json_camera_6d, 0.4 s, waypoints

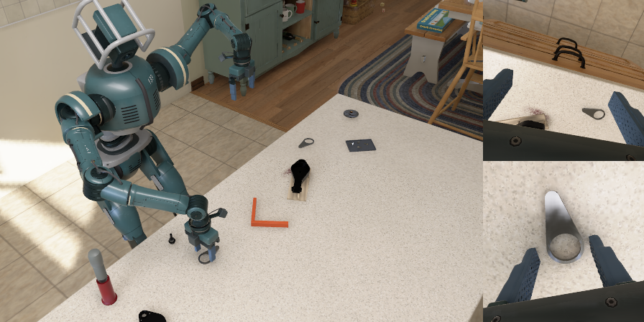R -120 301 1539, 6 77 63, 75 38 -54, 58. L 6 -284 1890, 4 79 61, 60 -50 62, 110. Base. Camera 1199, -4 -79 -61
{"right": {"position": [-0.120, 0.301, 1.539], "rotation": [0.656, -0.507, 0.559, 0.752, 0.381, -0.537], "gripper": 0.058}, "left": {"position": [0.006, -0.284, 1.890], "rotation": [-0.798, -0.346, 0.494, 0.602, -0.505, 0.619], "gripper": 0.110}, "base": [0.000, 0.000, 0.000]}

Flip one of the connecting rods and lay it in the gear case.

{"right": {"position": [-0.118, 0.313, 1.548], "rotation": [0.655, -0.508, 0.559, 0.753, 0.379, -0.538], "gripper": 0.058}, "left": {"position": [0.006, -0.284, 1.890], "rotation": [-0.798, -0.346, 0.494, 0.602, -0.504, 0.619], "gripper": 0.110}, "base": [0.000, 0.000, 0.000]}
